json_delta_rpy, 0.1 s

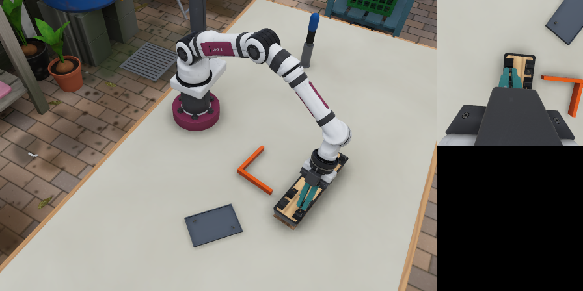R 483 -214 840, -6 -32 -95, -98 19 0, 5. Camera 539 -804 1764, -31 55 -78, 87 49 1

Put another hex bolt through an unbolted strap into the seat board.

{"arm": {"position": {"x": 0.7, "y": 0.7, "z": -2.9}, "rotation": {"roll": -0.2, "pitch": 0.2, "yaw": 0.3}}}
